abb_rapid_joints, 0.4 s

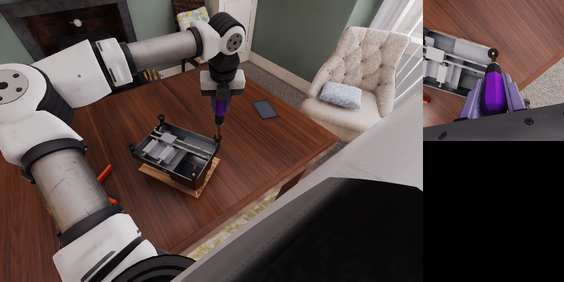R joints -13 111 82 106 76 87 -64, 607 -336 318, 14 -8 -99, -52 -86 0, 29. Torso joints 664. Base. Head -35 48. Camera 235 -45 693, 55 -38 -74, -57 -82 0
MoveAbsJ [-13.2,111.0,82.2,106.3,76.0,87.3,-63.7], vmax, fine, tool0;
g_MoveTo 28.8;
Set_torso [663.6];
Set_base [0.0,0.0,0.0];
Set_head [-34.9,48.1];

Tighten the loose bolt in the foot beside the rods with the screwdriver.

MoveAbsJ [-12.4,110.5,83.2,105.1,76.8,86.9,-63.1], vmax, fine, tool0;
g_MoveTo 17.0;
Set_base [-0.1,-0.2,0.0];
